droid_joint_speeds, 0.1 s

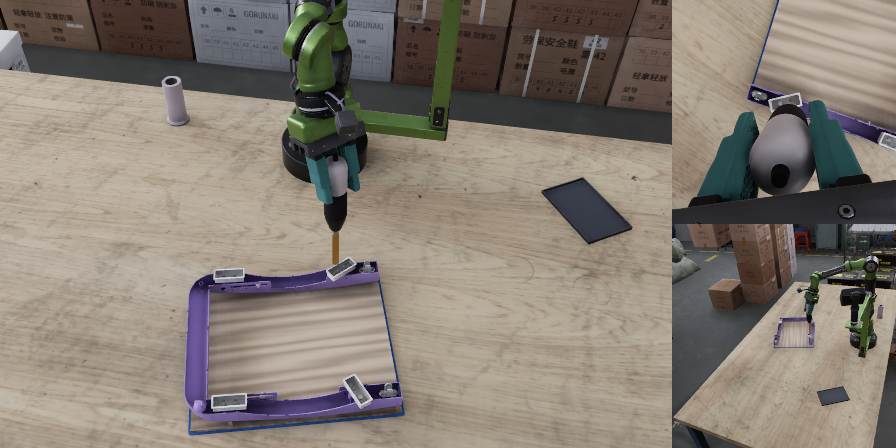R joints 6 -6 13 117 -3 66 117, 338 88 236, 21 22 -95, 71 -71 0, 38. Camera 1114 230 961, -69 -13 -71, -18 98 0

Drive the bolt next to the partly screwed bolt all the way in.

[-0.01, 0.02, 0.02, 0.05, 0.03, -0.09, 0.05, 0.99]
